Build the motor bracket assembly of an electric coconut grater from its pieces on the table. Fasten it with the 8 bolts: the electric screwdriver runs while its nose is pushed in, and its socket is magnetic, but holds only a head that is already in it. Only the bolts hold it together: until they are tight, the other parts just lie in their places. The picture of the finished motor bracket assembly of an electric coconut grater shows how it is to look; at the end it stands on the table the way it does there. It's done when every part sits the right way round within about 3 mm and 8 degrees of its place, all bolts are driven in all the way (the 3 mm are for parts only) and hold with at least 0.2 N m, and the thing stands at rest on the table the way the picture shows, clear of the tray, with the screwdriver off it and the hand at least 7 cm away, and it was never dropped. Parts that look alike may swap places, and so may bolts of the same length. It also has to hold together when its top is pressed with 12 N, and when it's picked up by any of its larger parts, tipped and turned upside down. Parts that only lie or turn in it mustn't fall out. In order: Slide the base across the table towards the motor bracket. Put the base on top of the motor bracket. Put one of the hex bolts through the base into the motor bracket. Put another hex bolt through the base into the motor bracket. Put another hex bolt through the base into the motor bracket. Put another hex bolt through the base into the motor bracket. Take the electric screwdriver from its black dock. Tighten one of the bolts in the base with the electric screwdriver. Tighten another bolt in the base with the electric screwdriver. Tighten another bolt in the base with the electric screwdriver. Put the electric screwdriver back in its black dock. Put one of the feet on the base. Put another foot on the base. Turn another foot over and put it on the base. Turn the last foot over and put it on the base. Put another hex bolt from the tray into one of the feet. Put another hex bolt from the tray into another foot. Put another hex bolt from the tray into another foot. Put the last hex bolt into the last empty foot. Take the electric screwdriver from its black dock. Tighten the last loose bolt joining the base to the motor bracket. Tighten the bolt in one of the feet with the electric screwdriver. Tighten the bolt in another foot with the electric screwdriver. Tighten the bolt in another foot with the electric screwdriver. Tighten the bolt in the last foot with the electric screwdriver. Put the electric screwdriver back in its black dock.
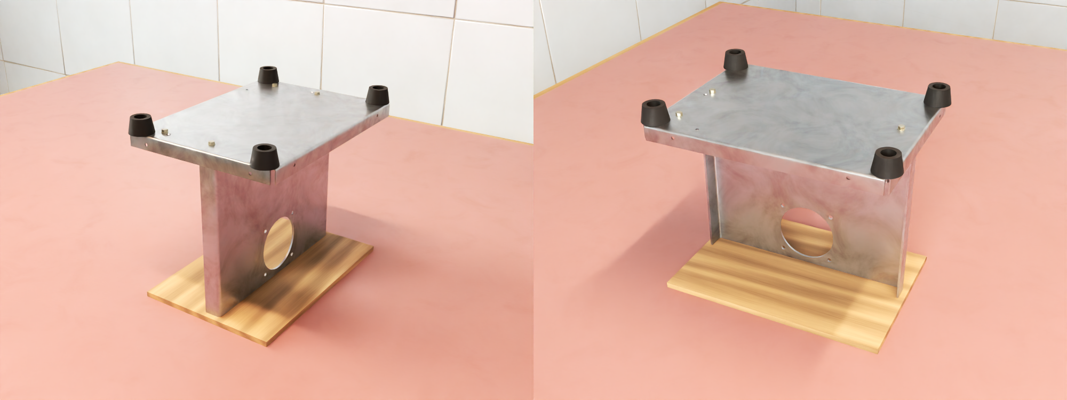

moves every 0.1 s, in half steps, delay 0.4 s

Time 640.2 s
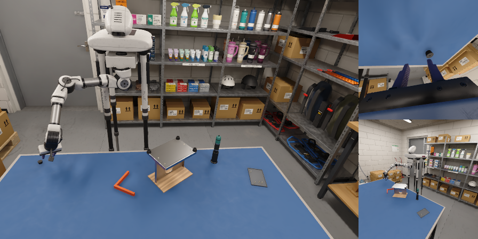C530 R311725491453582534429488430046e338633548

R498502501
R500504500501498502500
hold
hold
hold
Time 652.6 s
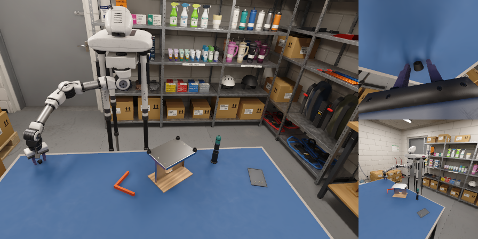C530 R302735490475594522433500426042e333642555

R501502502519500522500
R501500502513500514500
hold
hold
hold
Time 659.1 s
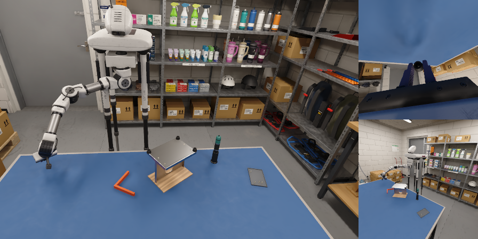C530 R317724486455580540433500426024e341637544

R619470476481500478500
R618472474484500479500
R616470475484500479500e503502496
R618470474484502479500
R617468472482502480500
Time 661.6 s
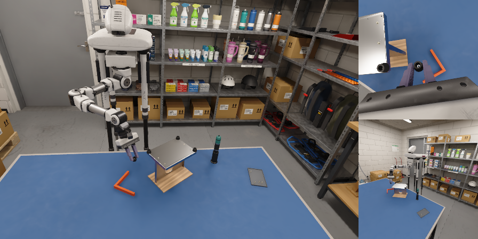C530 R462690457540586468433503426024e366640525

R562490482481500478500
R534496488487500486500
R513498494492500493500
hold
R498502501
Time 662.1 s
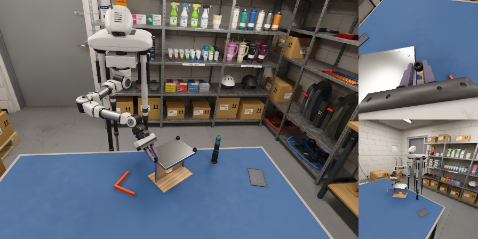C530 R489685451556568453433504426024e376647520

hold
hold
hold
hold
hold
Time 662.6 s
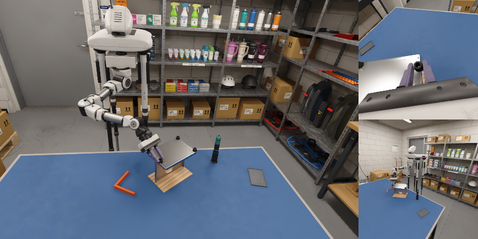C530 R492685451560563450433504425024e377650520

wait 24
R502500499
R506502495
R512504488
R523504478
R530504470
R528504476
R519506484
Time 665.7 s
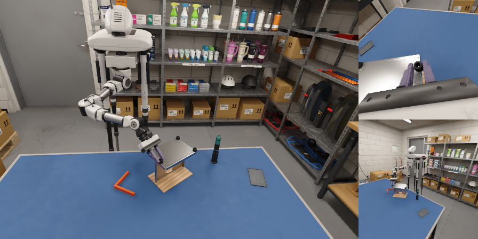C530 R493685449560563450433504425024e378650520

R507504492
hold
hold
hold
hold
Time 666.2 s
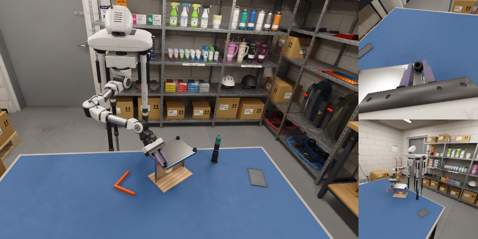C530 R499687444560563450433504425024e385650518

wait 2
R500502500
hold
R500506500
R500506500
R498508501
R498506501
R500506500
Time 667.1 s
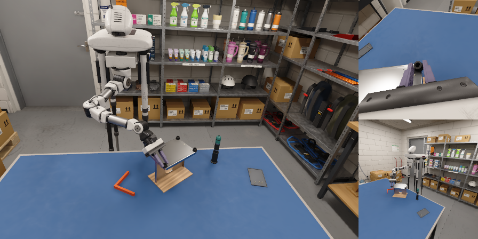C530 R498687444560563450433504426024e385650518

R500500500
hold
hold
hold
hold
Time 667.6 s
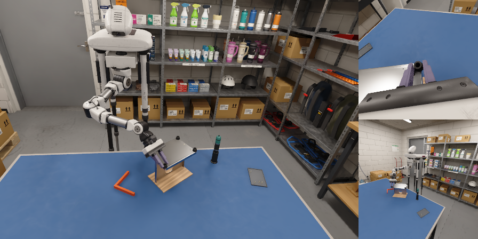C530 R498688444560563450433504425024e385651518

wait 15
R498500501500500500514
hold
hold
hold
hold
hold
hold
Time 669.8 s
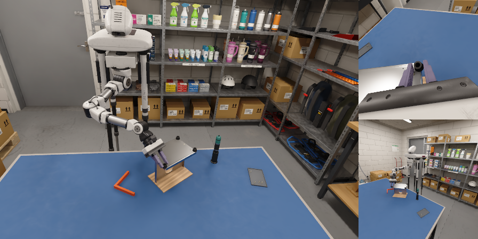C530 R498688444560563450433504426038e385650518

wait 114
R501494502
R501482502
R500464500
R500450500
R500450500
R500458500
R499476498
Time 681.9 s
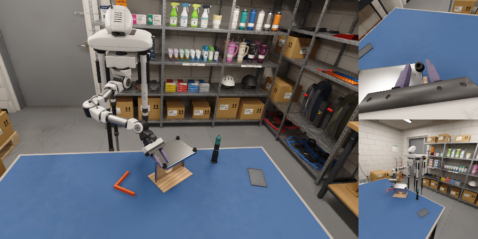C530 R498684445559563450433504426038e384649518

hold
hold
R500500500
hold
hold
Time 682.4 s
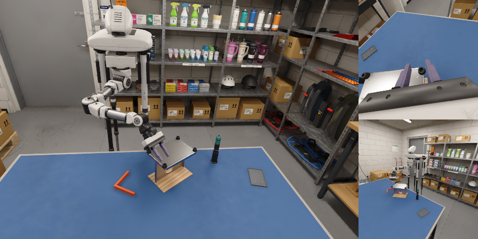C530 R498676445560563450433504426038e384644517

hold
B500501500
B500503500
B501506500
B501509500
B501512500
B501515500
B502517500
B502520501
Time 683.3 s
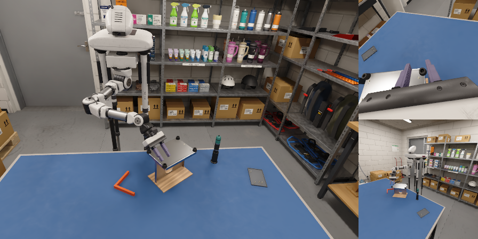C530 R500676445560563450433504426038e386644517

B502522501
B502524500
B503526500
B503529500
B503532501
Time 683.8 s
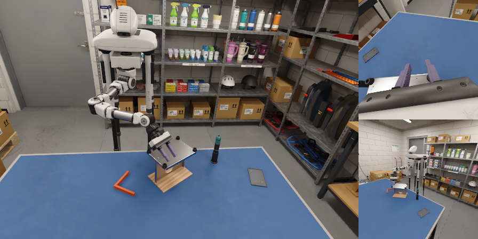C530 R509676445560563450434504425038e396644517

B503534500
B503535500
B503537500
B504539501
B504541501
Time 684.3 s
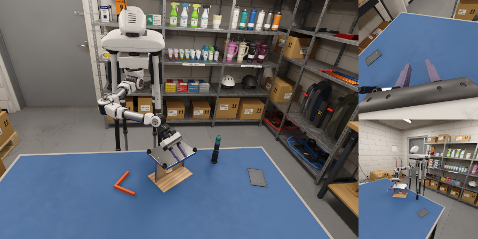C530 R524676446560563450434504425038e410644518

B504542501
B504543500
B504544500
B504546500
B504547501
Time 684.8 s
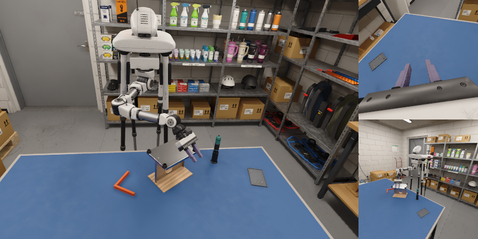C530 R545676446560563450434504425038e430644518

B505548501
B505549501
B505550501
B505550501
B505550500
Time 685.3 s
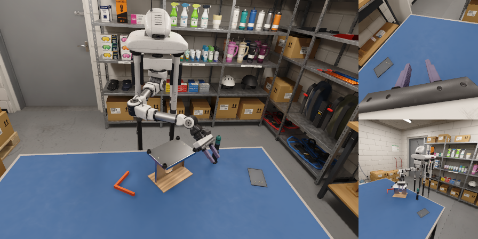C530 R568676447560563450434504425038e454644519

B505550500
B504550500
B504550501
B504550501
B505549501
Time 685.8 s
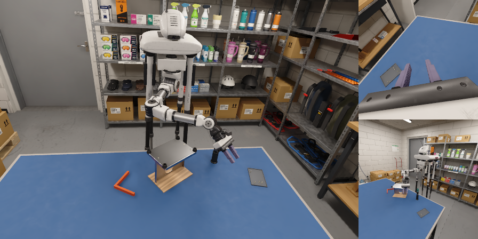C530 R593676448560563451434504425038e479644520

B505549501
B505548500
B504547500
B504546500
B504545501
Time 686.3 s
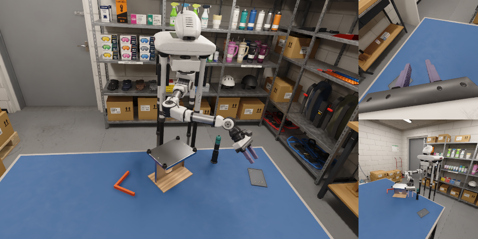C530 R619676449560563451434504425038e504644521

B505544501
B504542501
B504541500
B503539500
B504537500
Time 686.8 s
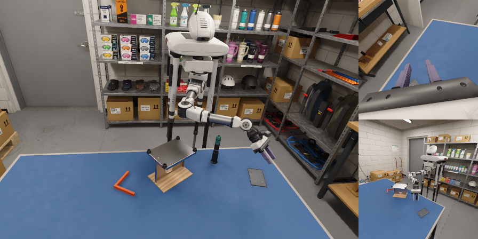C530 R642676450560563451434504425038e528644521

B503535501
B503534501
B503532501
B503529500
B503527500
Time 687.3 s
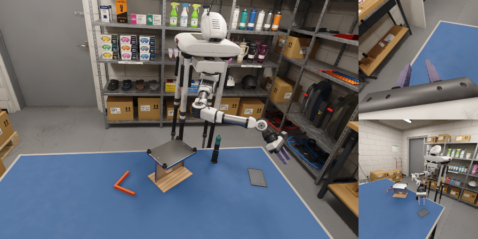C530 R662676451560563451434504425038e547644522

B502524500
B502522500
B502520500
B502518500
B501515501
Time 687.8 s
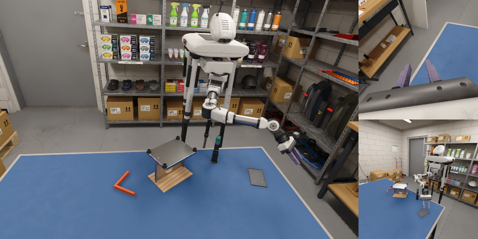C530 R677676452560563451434504425038e562644523

B501512501
B501509500
B501506500
B500503500
hold
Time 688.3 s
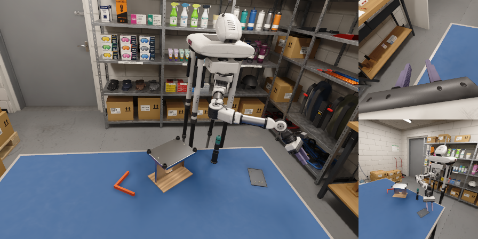C530 R686676452560563451435504424038e571644523

hold
hold
hold
hold
hold
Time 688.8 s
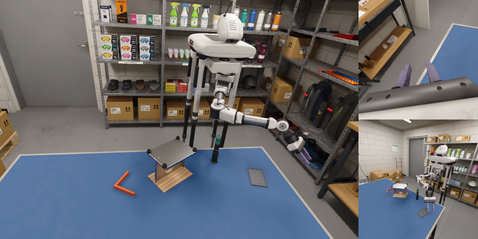C530 R687676452560563451435504424038e572644523

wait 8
R500500500500500500484
R498500501499498503500
R497502504499494507500
R491506509498488514500
R485514516495480522500
R471528527494472529500
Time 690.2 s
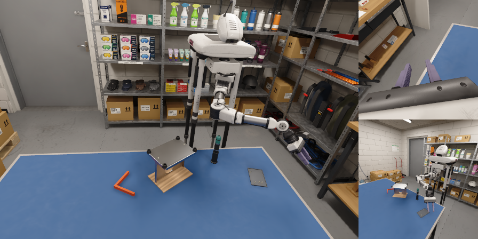C530 R687676452560563451435503424038e572644523

R459546541493464536500
R444562550493456541500
R436574556494450545500
R433580560497448541500
R434584562498448538500
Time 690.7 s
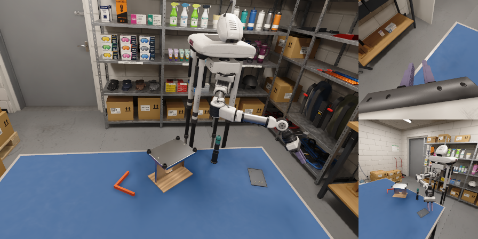C530 R682681458555573459451488413022e570640524

R434582562499448536500
R436578561501448535500
R433578560504446531500
R430580559505444531500
R427580556506444528500
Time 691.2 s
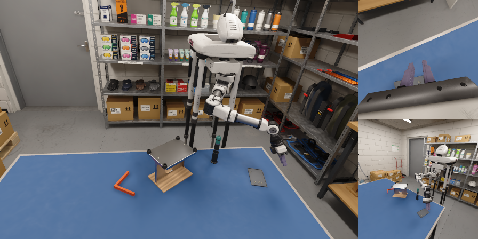C530 R666701472541588477499475403022e561639526

R431576556507442525500
R438570551511442524500
R446562545512446521500
R461548534510454517500
R472534524510462511500
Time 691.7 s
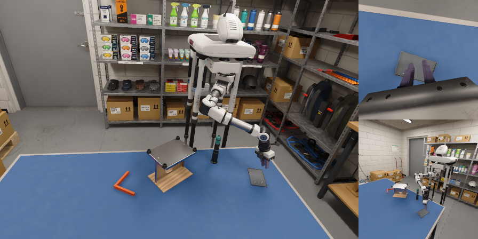C530 R648720487524597496550484415022e556642529

R484520512508474507500
R489514505504484505500
R496506502
R497502499501498502500
hold
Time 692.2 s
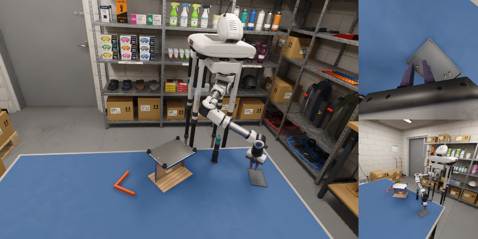C530 R639731495510599511579499438022e557645529

hold
hold
hold
hold
hold
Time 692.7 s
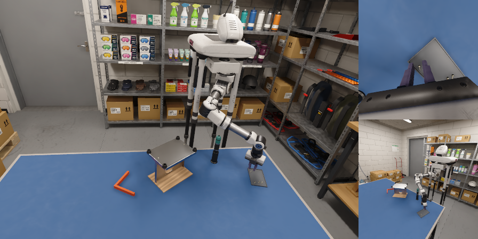C530 R638732495508599512580501441022e558645528

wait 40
R500500500500500500489
R501502502500502500500
R501504502500506500500
R500506500500508500500
R500508500500508500500
R500510500
R500512500
R500512500
R500512500
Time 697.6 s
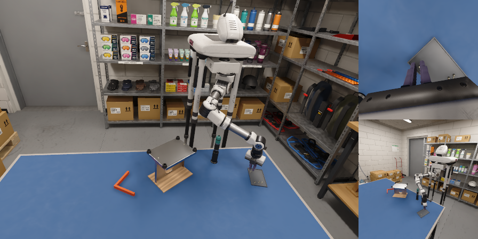C530 R638733495508599511578501437011e558645529

R500510500
R499508498
R500506500
R500500500
hold
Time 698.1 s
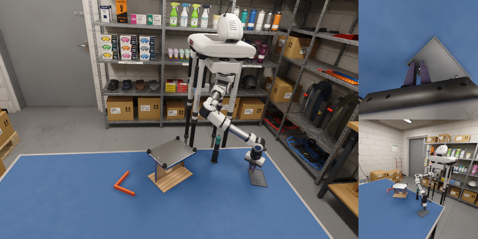C530 R638736495509599511577501437010e558647528

hold
hold
hold
hold
hold
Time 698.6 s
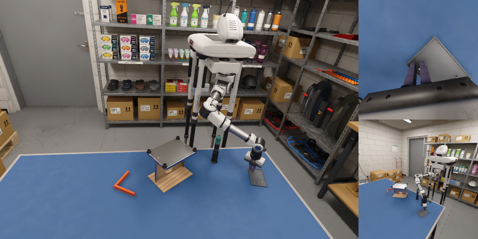C530 R638736495509599511577501437011e558647528

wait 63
R500502500
R500502500500502500500
R500504500500502500489
hold
hold
R500502500
hold
hold
hold
hold
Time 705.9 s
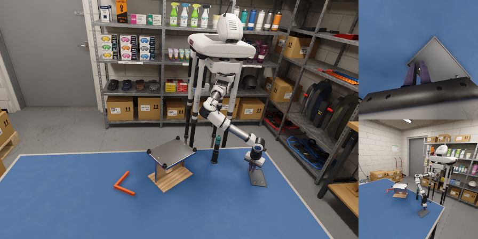C530 R639736495509599511577501436006e558647528

hold
hold
hold
hold
Re503486496
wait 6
